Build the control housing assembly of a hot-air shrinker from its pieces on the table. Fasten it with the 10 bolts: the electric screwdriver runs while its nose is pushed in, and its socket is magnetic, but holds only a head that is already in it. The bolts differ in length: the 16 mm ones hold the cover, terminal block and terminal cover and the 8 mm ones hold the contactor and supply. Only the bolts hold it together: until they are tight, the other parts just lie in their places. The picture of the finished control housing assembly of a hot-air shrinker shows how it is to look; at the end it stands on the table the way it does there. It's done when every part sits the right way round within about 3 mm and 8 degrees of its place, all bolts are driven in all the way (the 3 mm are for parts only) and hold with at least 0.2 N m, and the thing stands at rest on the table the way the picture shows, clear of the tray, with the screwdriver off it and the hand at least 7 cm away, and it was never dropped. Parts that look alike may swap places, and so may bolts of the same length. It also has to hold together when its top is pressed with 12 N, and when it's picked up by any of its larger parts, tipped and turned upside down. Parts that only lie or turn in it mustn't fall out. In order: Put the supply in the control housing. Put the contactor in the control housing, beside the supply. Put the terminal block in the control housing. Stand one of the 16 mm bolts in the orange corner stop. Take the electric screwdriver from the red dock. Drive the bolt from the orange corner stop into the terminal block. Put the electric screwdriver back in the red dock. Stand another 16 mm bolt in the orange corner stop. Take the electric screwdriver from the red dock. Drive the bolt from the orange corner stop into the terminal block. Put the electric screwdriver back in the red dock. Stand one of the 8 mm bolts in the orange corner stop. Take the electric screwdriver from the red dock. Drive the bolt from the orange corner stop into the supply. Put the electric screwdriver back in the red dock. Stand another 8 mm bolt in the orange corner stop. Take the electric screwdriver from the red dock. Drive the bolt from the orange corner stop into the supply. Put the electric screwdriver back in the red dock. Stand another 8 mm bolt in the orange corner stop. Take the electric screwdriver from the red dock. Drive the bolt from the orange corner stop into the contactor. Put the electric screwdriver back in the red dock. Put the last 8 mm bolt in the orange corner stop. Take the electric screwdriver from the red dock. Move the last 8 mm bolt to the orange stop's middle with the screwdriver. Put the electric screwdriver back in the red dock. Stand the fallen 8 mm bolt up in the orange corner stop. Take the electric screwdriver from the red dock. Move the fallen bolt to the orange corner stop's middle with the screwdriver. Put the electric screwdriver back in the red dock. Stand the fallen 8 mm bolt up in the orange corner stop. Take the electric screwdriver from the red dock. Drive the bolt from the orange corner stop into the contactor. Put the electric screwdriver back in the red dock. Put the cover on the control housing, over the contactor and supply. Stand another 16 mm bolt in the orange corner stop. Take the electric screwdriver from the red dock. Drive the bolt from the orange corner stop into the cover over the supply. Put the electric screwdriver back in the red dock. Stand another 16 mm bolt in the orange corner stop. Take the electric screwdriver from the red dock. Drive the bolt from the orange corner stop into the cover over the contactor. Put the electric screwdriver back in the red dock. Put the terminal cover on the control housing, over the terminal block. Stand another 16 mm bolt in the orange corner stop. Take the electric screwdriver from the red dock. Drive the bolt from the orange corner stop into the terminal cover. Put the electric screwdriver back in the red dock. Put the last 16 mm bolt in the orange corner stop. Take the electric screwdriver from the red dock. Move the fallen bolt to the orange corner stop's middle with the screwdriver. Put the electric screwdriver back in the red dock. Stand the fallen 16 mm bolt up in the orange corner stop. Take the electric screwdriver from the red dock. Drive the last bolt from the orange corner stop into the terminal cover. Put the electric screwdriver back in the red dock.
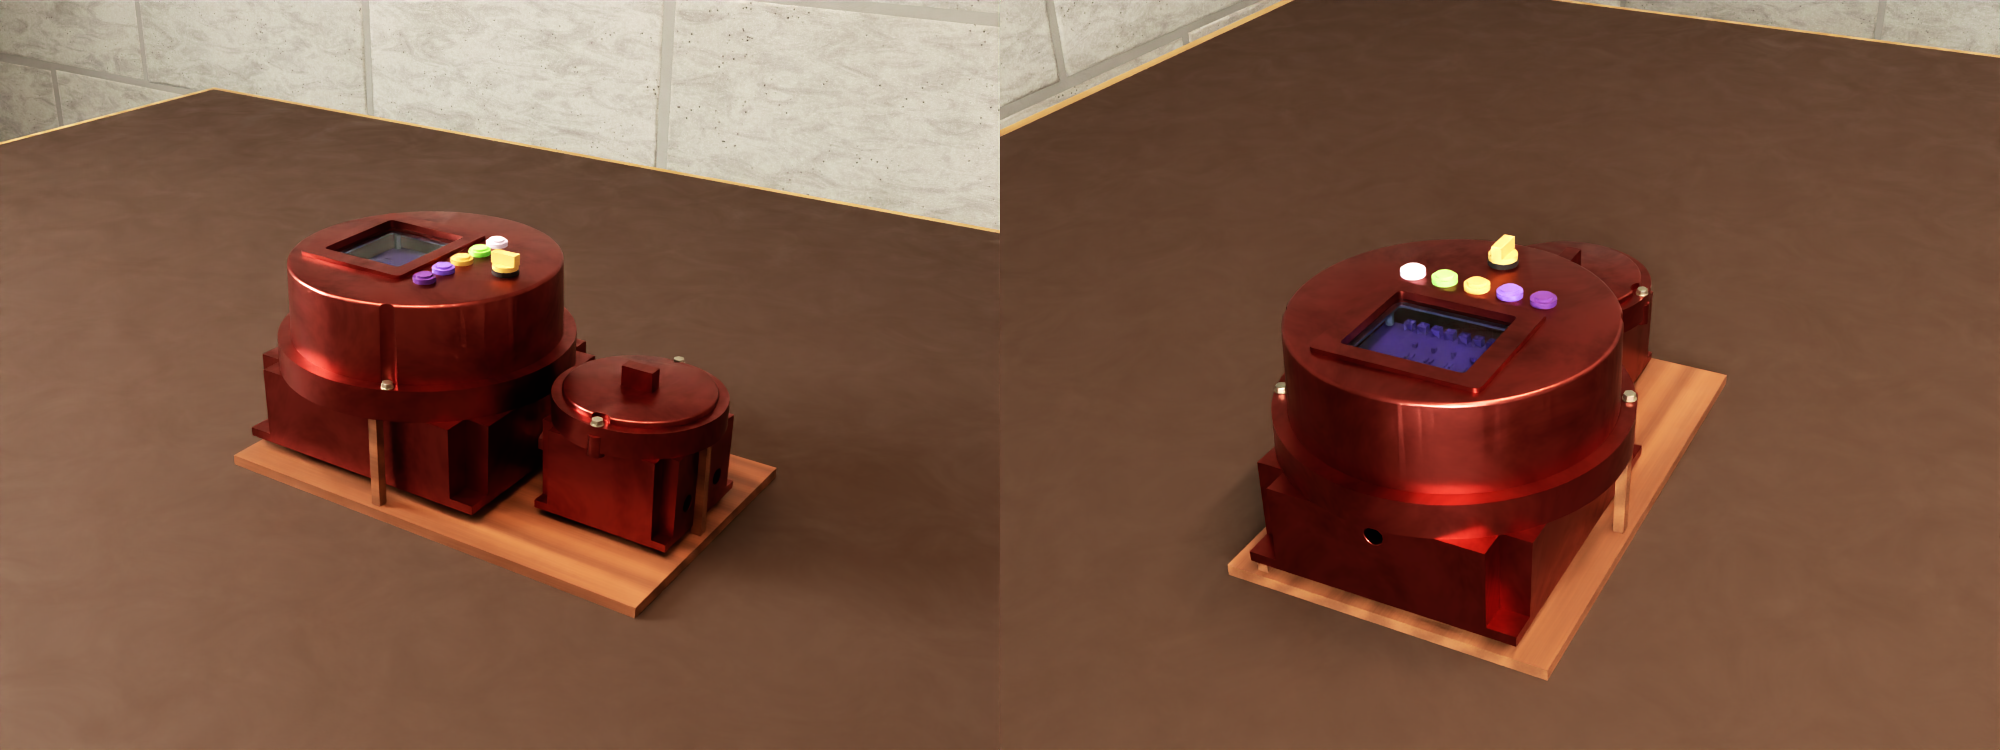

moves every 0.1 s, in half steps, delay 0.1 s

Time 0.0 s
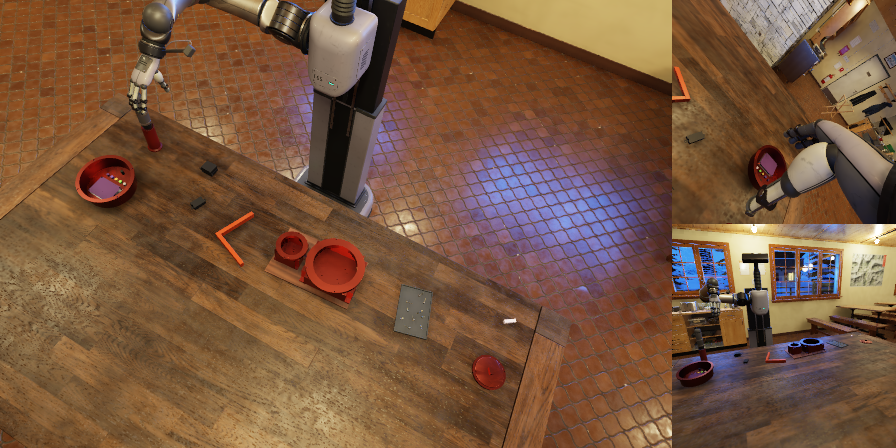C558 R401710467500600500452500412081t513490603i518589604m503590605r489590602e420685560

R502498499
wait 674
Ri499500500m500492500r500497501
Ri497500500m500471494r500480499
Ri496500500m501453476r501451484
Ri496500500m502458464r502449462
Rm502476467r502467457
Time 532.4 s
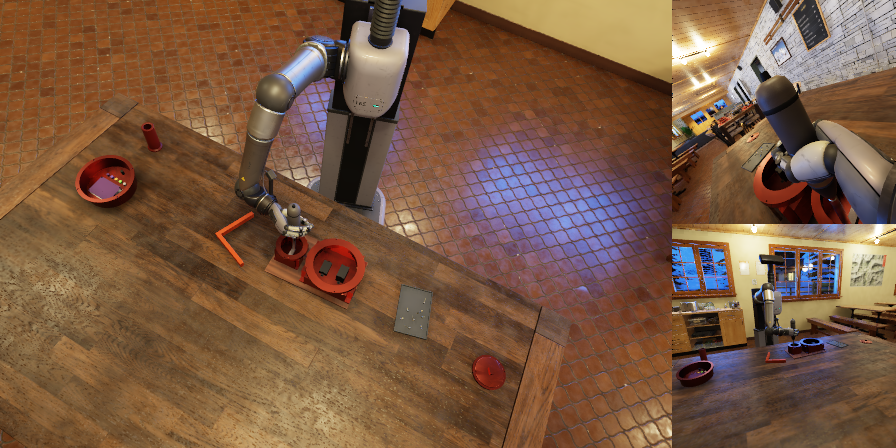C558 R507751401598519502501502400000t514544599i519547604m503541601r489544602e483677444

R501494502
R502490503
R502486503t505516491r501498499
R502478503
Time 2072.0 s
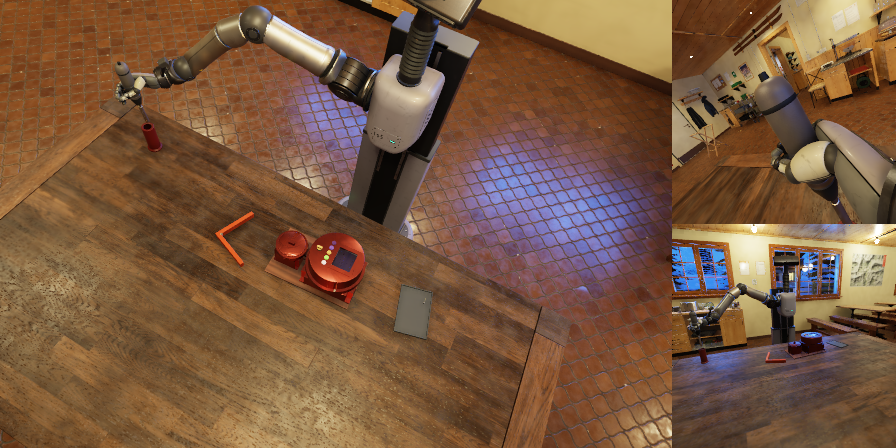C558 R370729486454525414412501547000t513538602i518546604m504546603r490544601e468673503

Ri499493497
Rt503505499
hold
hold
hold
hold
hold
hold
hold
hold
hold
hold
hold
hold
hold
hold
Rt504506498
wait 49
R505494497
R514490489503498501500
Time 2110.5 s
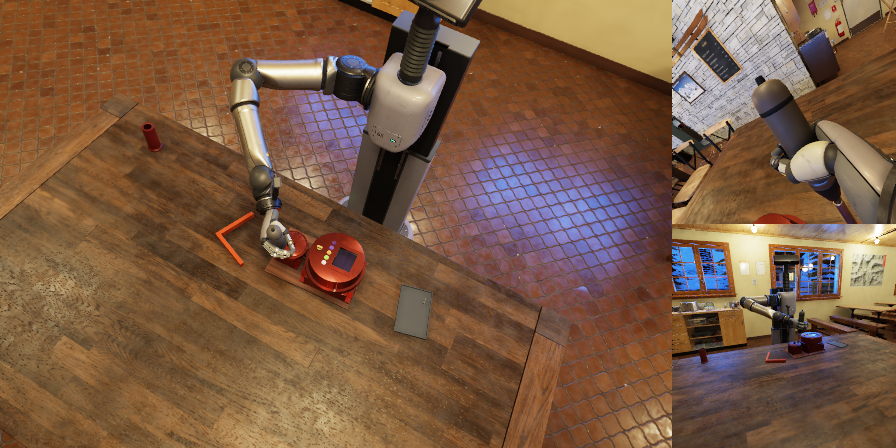C558 R496733371579519442439523424000t514538602i518546604m504546603r489543602e461698483

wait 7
Rt502505498
hold
hold
Rt502505499i499494498
hold
hold
hold
Rt503506498i500495498
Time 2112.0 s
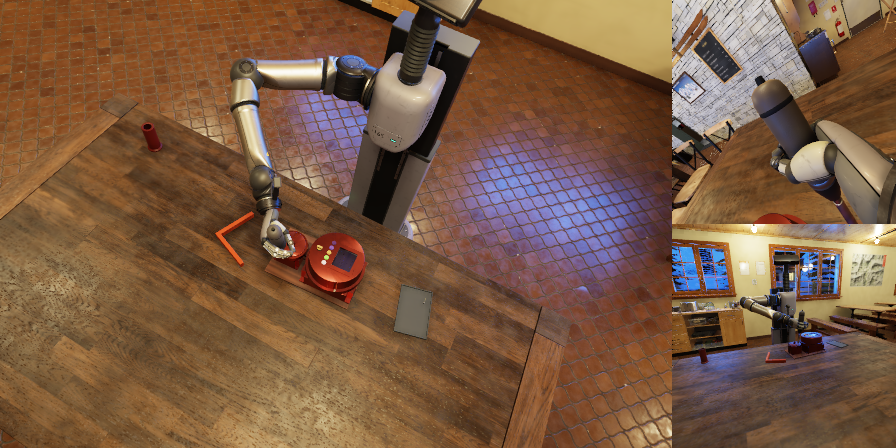C558 R496733371579519442439523424000t514538602i518546604m504546603r490542601e461698483

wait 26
R503498501r499500500
R501500502
R502502503i499495499
R500504504
R502504503
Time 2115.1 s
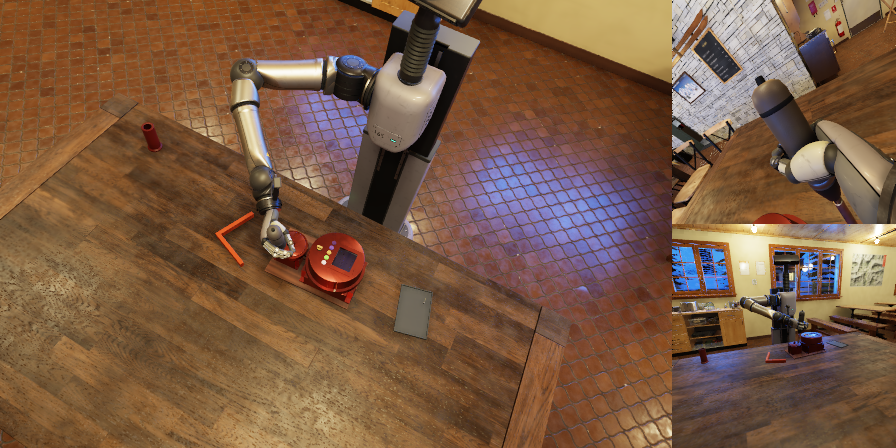C558 R496733371579519442439523424000t514538602i518547604m504546603r489543601e461699483

R502504503i500494498
hold
R504502502t502505498
R504502502
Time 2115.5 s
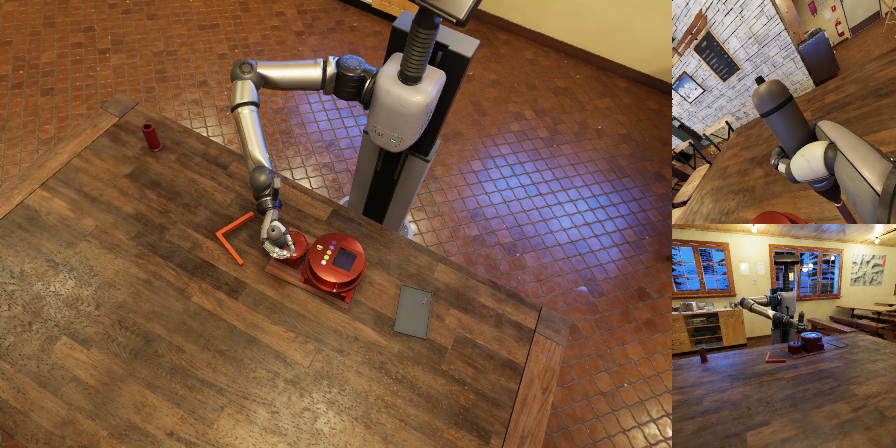C558 R496735372579519442439523424000t514538602i518547604m504546603r489543601e461699484

hold
R501500502
hold
R501500502501500502500t501505499
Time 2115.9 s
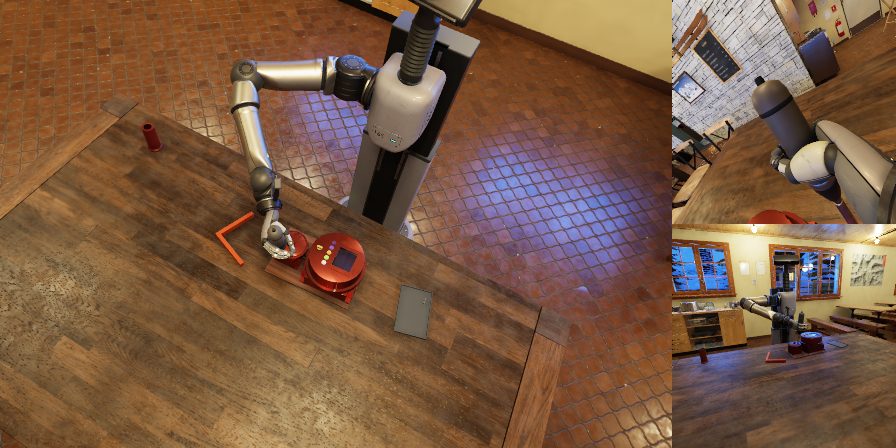C558 R496735372579519442439523424000t514538602i518547604m504546603r489543601e461700484

R503498501
hold
Rt502506498
hold
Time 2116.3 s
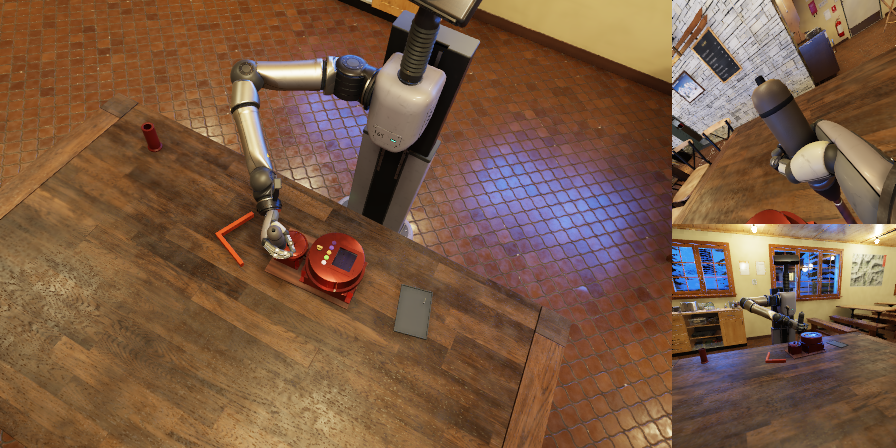C558 R496735372579519442439523424000t514537603i518547604m504546603r489543601e461700484

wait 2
R500496504497500502500
R501494509494500501500
R502494515489500502500
R506492517489500505500
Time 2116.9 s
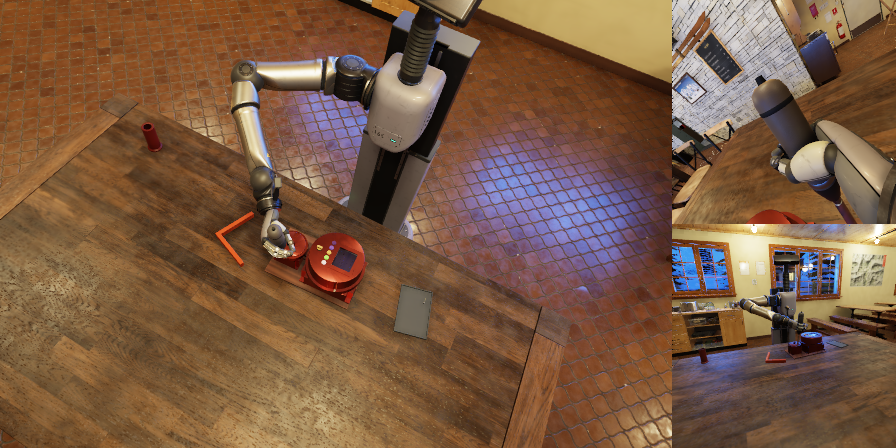C558 R496735373579518442439521423000t514538602i518547604m504546603r489543601e461701485

R507494519487500506500t501505498
R509494518485500507500
R510496520485500507500e501528525
R510494520486500508500r501499500
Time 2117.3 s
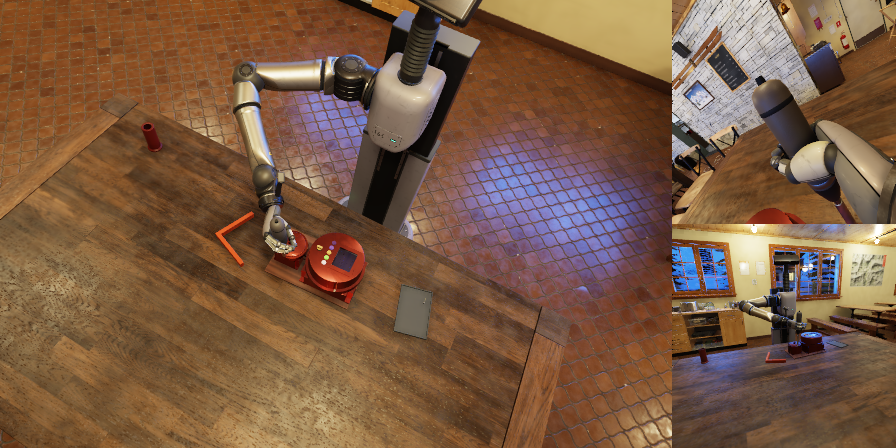C558 R497735376579515440439512422000t514538602i518547604m504546603r489543601e461705489

R510496520488500507500r501500500
R509496518488500507500
R511498517489500505500
R508496514492500505500
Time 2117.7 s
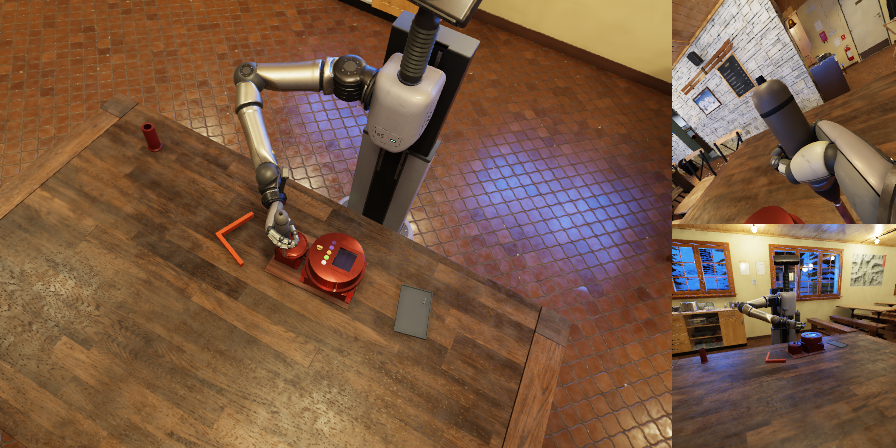C558 R498734379578514439438503421000t513538602i518547604m504546603r490543601e461708492

R507496507495500503500r500501500
R505496504
hold
hold
hold
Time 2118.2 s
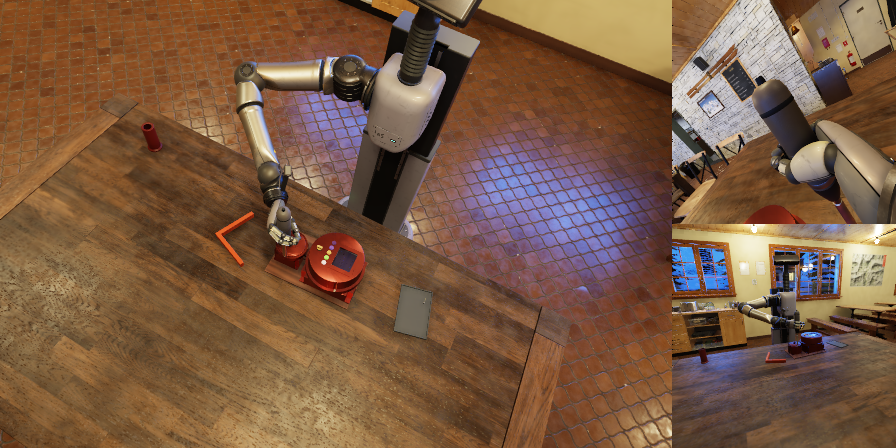C558 R499734380578513439438500421000t513538602i518547604m504546603r490544601e462709494

Ri499494498r500501500
Rt502506498
R503500501t503515493i499489495m500498499r500499500
R503506501t504522489i499485493m500495498
R503510501t504521489i500485493
R500512500r500498499
R500512500i503484493
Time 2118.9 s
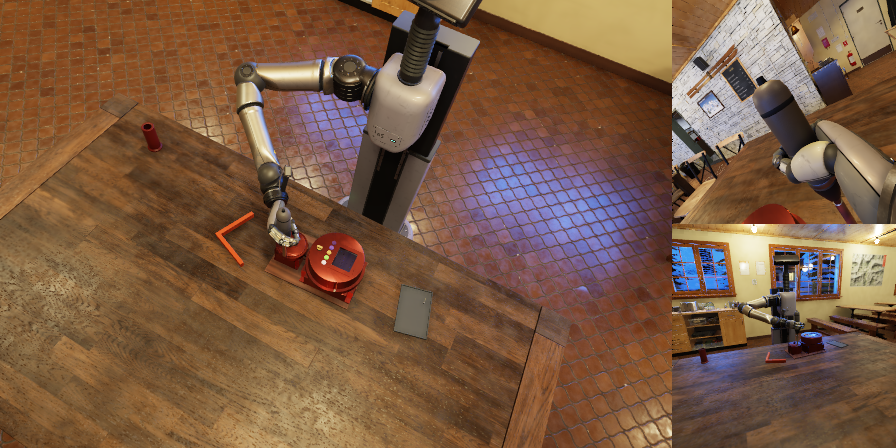C558 R499735380578512439438500422000t512540601i514547604m504544602r490543601e462710494

R503514501
R503510501i502483492
hold
hold
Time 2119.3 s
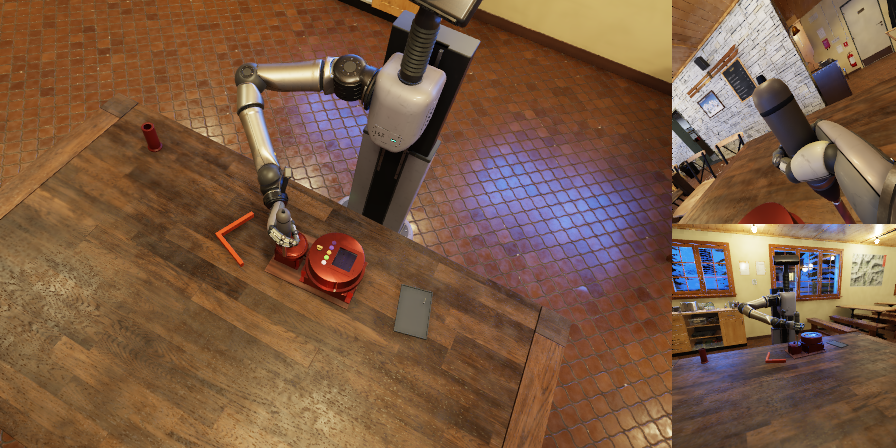C558 R499736381578513439438499421000t513541601i516547604m504543602r490542600e462710493

R503506501500500500500t503518491
R503508501
hold
hold
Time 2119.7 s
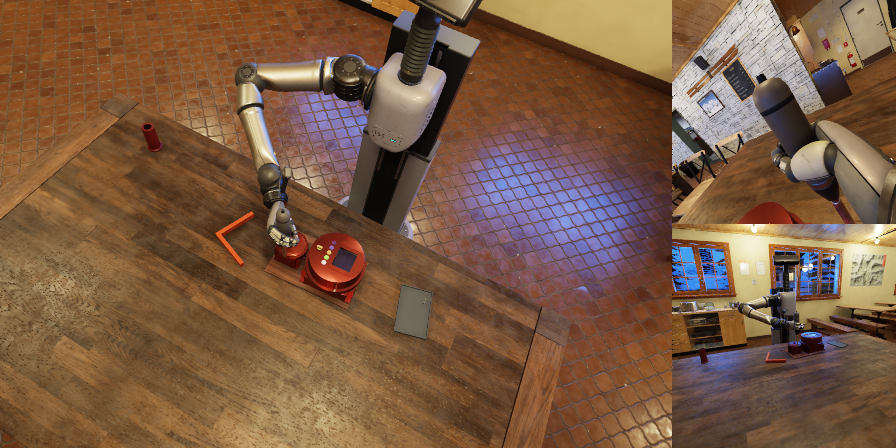C558 R499736381578513439438499421000t514541601i519546604m504543602r490542600e462710493

R503506498
hold
R503508498
Ri498483492
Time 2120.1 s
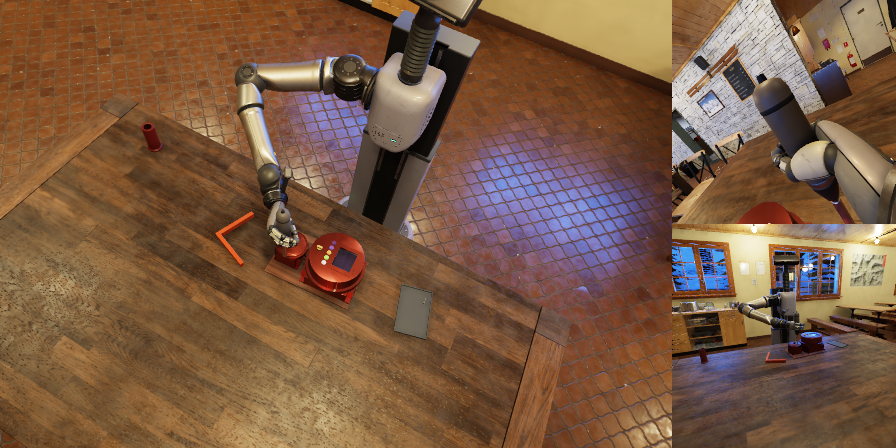C558 R499737381578513439438499421000t514541601i519546604m504543602r490542600e462710493

hold
hold
hold
hold
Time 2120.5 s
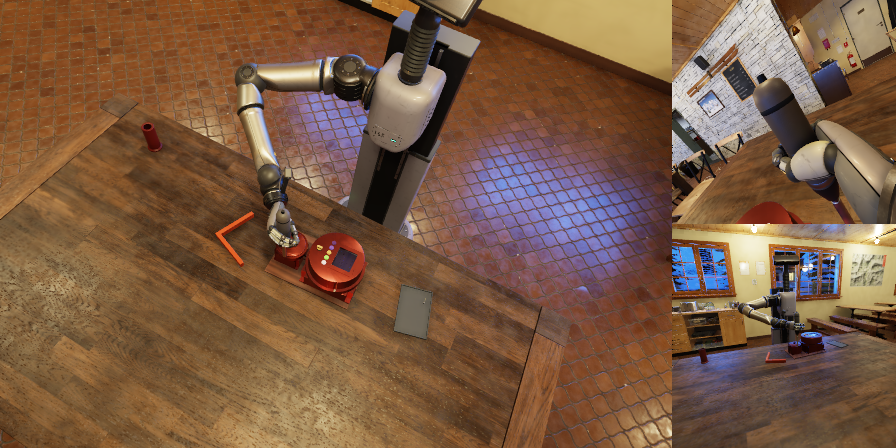C558 R499737381578513439438499421000t513541601i517547604m504543602r490542600e462710493

R503508501
hold
hold
hold
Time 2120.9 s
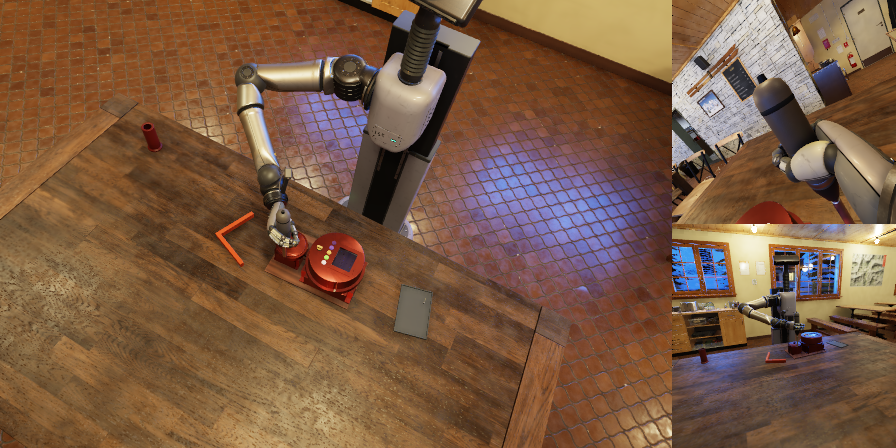C558 R499737381578513439438499421000t513541601i517547604m504543602r490542600e462710493

R503508498t504518491
Ri500482491
hold
hold
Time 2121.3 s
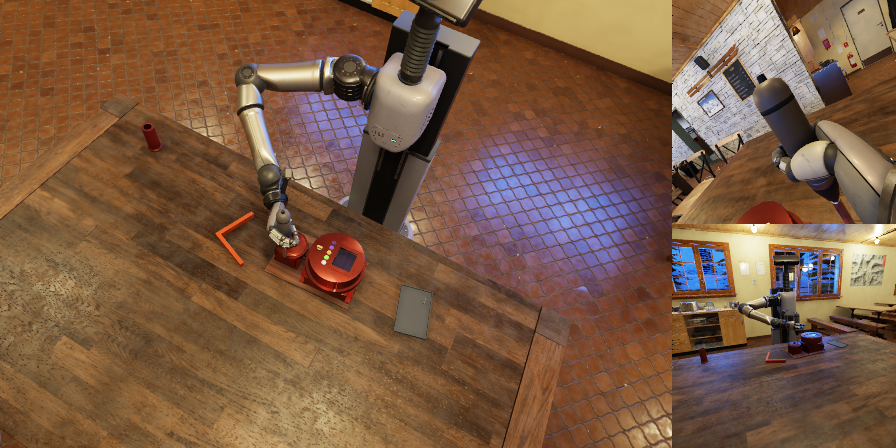C558 R499737381578513439438499421000t513541601i517547604m504543602r490542600e462710493

R503508501
hold
hold
R502508499
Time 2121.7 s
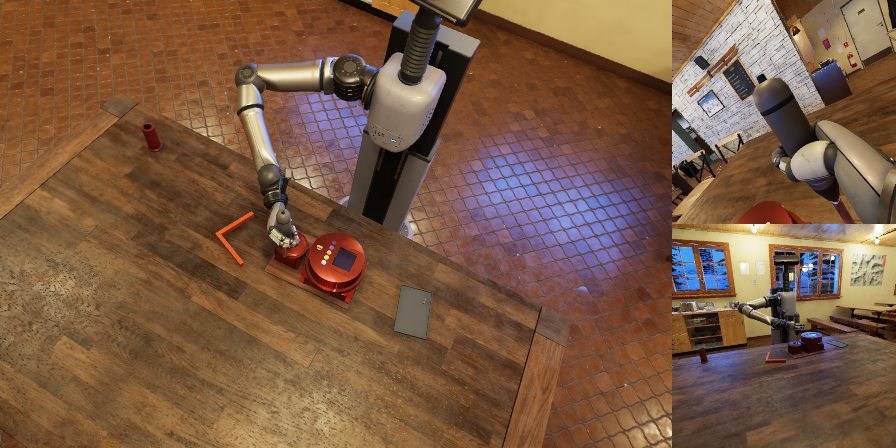C558 R499737381578513439438499421000t513541601i517547604m504543602r490542600e462710493

hold
hold
hold
hold
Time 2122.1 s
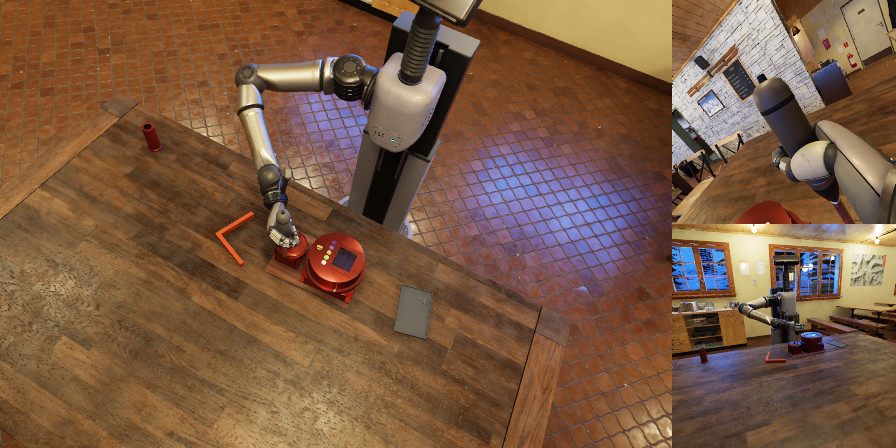C558 R499737381578513439438499421000t513541601i517547604m504543602r490542600e462710493

R503508501
hold
hold
hold
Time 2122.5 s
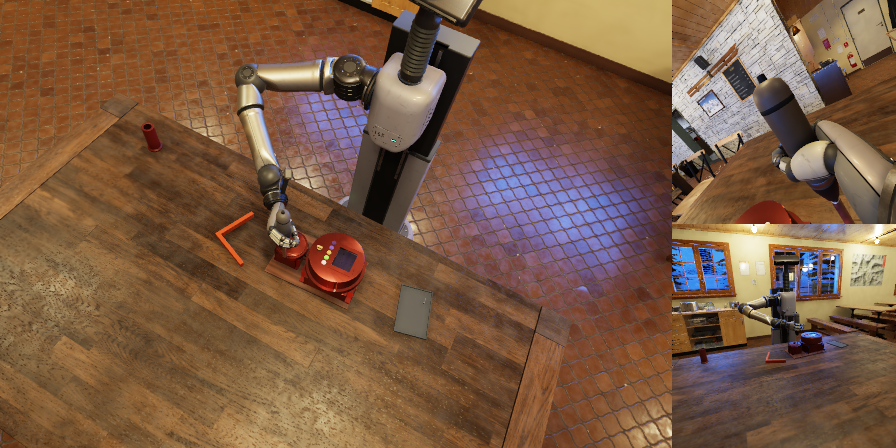C558 R499738381578513439438499421000t513541601i517547604m504543602r490542600e462710493

R502508499
hold
hold
Rt503518491
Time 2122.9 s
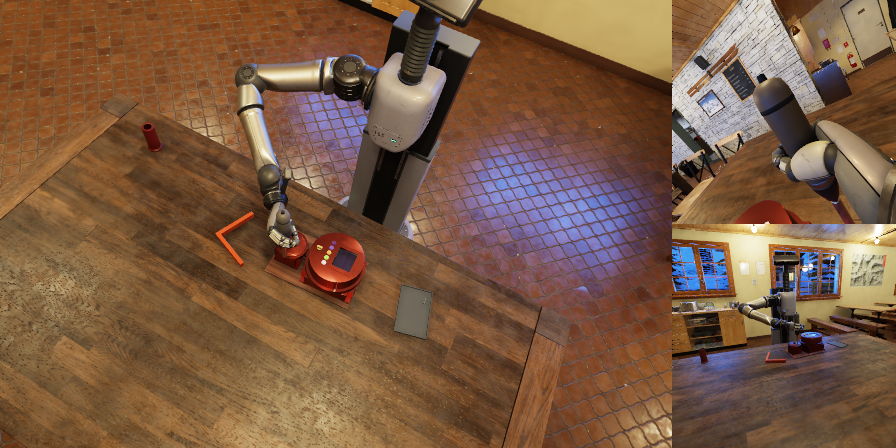C558 R499738381578513439438499421000t513541601i517547604m504543602r490542600e462711493

R503508498
hold
hold
R503508501
